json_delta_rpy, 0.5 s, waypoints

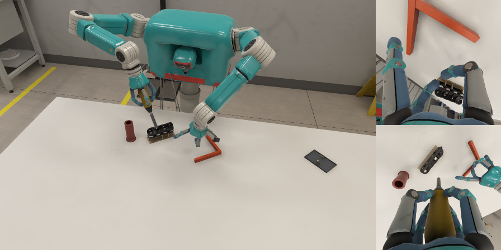R 455 -67 996, 5 30 -95, 76 61 23, 28, tips 0 -19 123, 21 0 122, 0 23 122, -21 0 122. L 440 147 840, -34 -22 -92, 86 34 -39, 9, tips 0 15 108, 86 0 117, 0 -8 104, -90 0 114. Base. Camera 1302 339 1649, -74 -20 -64, -27 96 2

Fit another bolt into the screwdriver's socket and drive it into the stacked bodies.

{"right": {"position": {"x": 12.7, "y": -0.2, "z": 1.6}, "rotation": {"roll": 13.2, "pitch": -6.0, "yaw": 14.0}, "grip": 0.11, "thumb": {"thumb_x": 0.0, "thumb_y": 25.4, "thumb_z": -15.6}, "index": {"index_x": -34.3, "index_y": 0.0, "index_z": -23.5}, "middle": {"middle_x": 0.0, "middle_y": -35.4, "middle_z": -23.6}, "ring": {"ring_x": 33.5, "ring_y": 0.0, "ring_z": -23.5}}, "left": {"position": {"x": -25.4, "y": 113.3, "z": -1.2}, "rotation": {"roll": 0.0, "pitch": -4.8, "yaw": -16.9}, "grip": 0.00, "thumb": {"thumb_x": 0.0, "thumb_y": -13.1, "thumb_z": -5.0}, "index": {"index_x": -8.2, "index_y": 0.0, "index_z": 4.0}, "middle": {"middle_x": 0.0, "middle_y": 10.0, "middle_z": -3.3}, "ring": {"ring_x": 10.9, "ring_y": 0.0, "ring_z": 6.3}}}
